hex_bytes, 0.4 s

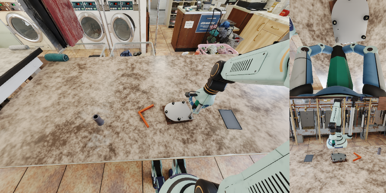R 291 477 293, -4 100 0, 51 2 86, 28, tips 0 -22 132, 20 10 133, -19 12 132. Base. Camera 639, 0 79 62, 100 0 0

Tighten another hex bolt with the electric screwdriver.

795829763800800800E75800800800800800800800800800800800800
